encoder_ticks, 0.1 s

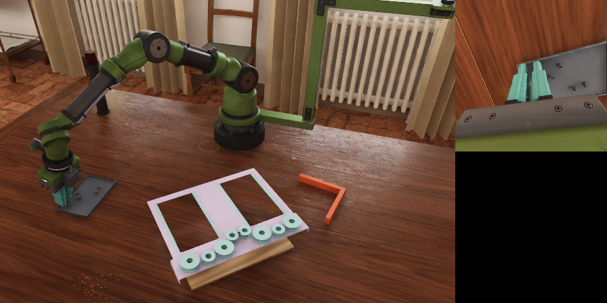R joints 36 55 10 65 -40 66 -124, 474 -324 787, -1 -21 -98, -100 4 0, 11. Camera 1028 359 1478, -76 -30 -58, -35 93 -1
2452,2675,2157,2789,1592,2799,634,11

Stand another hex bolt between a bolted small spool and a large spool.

2452,2680,2156,2790,1592,2794,638,11
